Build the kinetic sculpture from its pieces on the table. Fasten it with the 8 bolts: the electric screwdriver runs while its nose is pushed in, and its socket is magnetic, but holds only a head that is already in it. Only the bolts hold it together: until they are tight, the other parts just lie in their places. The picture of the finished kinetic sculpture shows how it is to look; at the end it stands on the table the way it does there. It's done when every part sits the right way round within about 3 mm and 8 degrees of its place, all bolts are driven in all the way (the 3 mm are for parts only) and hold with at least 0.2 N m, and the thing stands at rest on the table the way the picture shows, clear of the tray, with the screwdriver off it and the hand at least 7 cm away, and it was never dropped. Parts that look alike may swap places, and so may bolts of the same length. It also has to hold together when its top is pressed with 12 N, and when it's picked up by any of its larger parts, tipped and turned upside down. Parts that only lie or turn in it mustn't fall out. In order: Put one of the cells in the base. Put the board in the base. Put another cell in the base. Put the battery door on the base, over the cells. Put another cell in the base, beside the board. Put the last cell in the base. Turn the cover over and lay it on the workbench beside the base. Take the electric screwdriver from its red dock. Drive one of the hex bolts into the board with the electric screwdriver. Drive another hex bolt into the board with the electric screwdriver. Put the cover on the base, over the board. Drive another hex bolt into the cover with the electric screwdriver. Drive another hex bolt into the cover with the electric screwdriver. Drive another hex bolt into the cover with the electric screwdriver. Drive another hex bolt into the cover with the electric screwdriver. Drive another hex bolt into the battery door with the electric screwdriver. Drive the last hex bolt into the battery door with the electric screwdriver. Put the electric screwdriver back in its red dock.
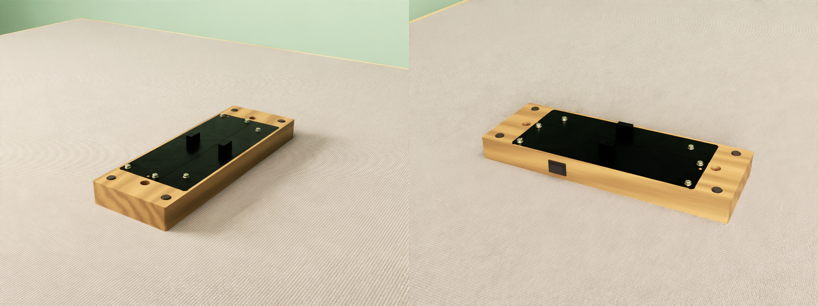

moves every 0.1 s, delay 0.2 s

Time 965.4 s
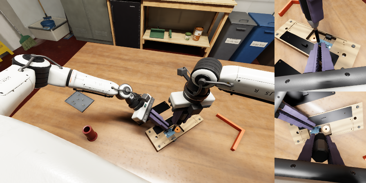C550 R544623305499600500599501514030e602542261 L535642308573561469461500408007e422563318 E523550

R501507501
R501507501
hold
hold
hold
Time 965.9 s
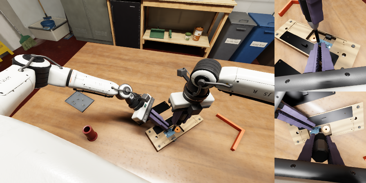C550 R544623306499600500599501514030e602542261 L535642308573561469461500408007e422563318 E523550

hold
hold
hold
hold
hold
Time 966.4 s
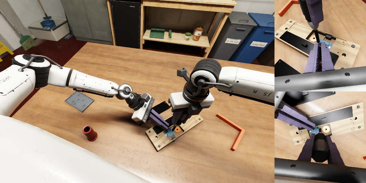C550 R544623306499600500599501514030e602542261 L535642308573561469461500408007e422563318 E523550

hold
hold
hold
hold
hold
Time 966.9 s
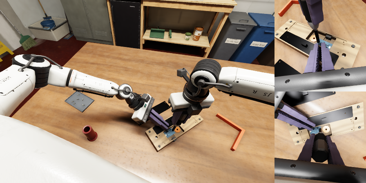C550 R544623306499600500599501514030e602542261 L535642308573561469461500408007e422563318 E523550

hold
hold
hold
hold
hold
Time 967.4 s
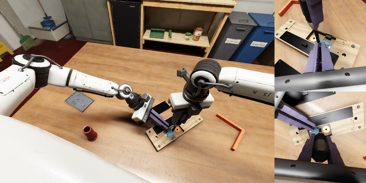C550 R544624306499600500599501514030e602542261 L535642308573561469461500408007e422563318 E523550

hold
hold
hold
hold
hold
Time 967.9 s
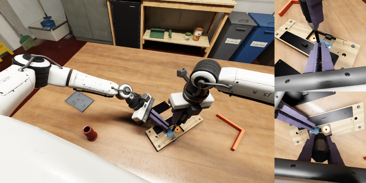C550 R544624306499600500599501514030e602542261 L535642308573561469461500408007e422563318 E523550

hold
hold
hold
hold
hold
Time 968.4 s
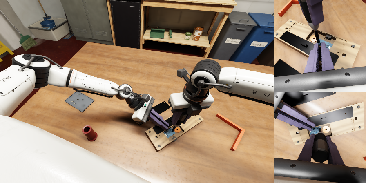C550 R544624306499600500599501514030e602542261 L535642308573561469461500408007e422563318 E523550

hold
hold
hold
hold
hold
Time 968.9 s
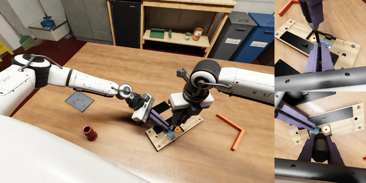C550 R544624306499600500599501514030e602542261 L535642308573561469461500408007e422563318 E523550

hold
hold
hold
hold
hold
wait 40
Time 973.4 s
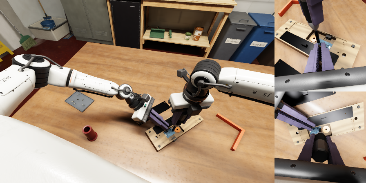C550 R544624306499600500599501514030e602542261 L535642308573561469461500408007e422563318 E523550

hold
hold
hold
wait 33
R500501500
R500498500
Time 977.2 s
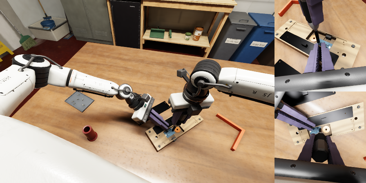C550 R544624306499600500599501514030e602542261 L535642308573561469461500408007e422563318 E523550

R501495500
R501491500
R501480500
R502472499e502482498 L499502499
R513471495 L497496500
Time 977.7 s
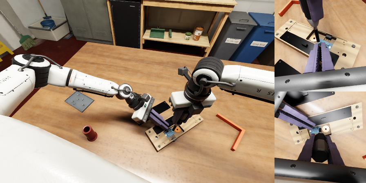C550 R544619305500600500599500514030e603540260 L535642308573561469461500408007e421563318 E523550

R526475490 L494488501e495487503
R537484485 L486476505
R542491485 L479470510501499501540
R541495485 L482479514503495509540
R538496486 L491492515505490517540
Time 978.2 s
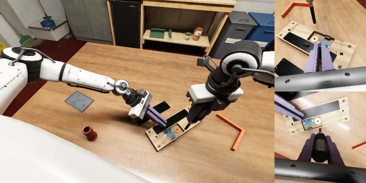C550 R559608300499600501599501514030e614534249 L529633310572562470462500408007e415555318 E523550

R536496487 L496500517506487521540
R533497489 L496503520505485524540
R530498490 L494503523505482526528
R524498492 L493503526503477527500e574446487
R517498494e506497487 L493503527501472528500e551480489
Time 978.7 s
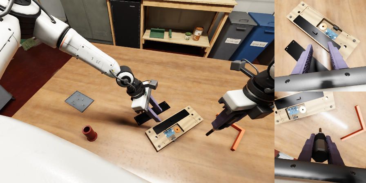C550 R578607293499600500599501514030e623534234 L526632320548588492486499401050e442518322 E523550

R508499497 L493503525498468526500e532507498
R503499499 L494503522496466522500e521523504
L495509516495471517500e515531505
R500500500 L497516510495478512500e513532504
L498518505497487506500
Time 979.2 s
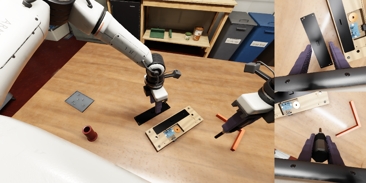C550 R582607291500600500599500514030e625533230 L522634332506600502541499409050e459521321 E523550

L499516502e503518502
L500511500
L501504500
hold
hold
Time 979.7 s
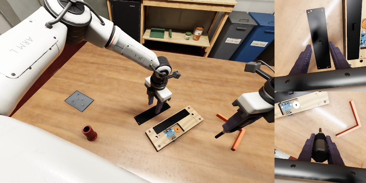C550 R582606291500600500599500514030e625533230 L522640334501600500551499414050e461529322 E523550

hold
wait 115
L500500500500500501472
L499504499e499507501
L499511499e496515503
Re500498500 L499517500e495520503
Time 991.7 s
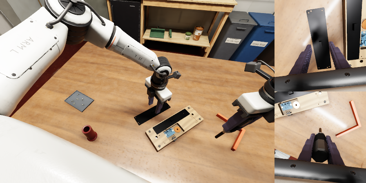C550 R582606291500600500599500514030e625533230 L522641333500600500551500414050e461530322 E523550

L499519501e496522502
L499518500
L499510500
L499506499
hold
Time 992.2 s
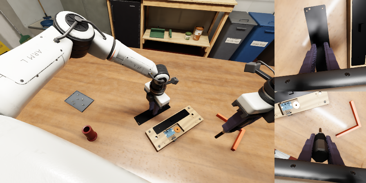C550 R582606291500600500599500514030e625533230 L521650333500600500551500414022e460540323 E523550

hold
L500500500500500500478
hold
hold
hold
hold
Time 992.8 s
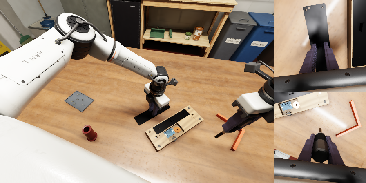C550 R582606291500600500599500514030e625533230 L521650333500600500551500414007e460540323 E523550

L500500500
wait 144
R503499498 L500496500
R509498494 L501489500
R520498486 L502477500
R532499479 L501464499500501500500
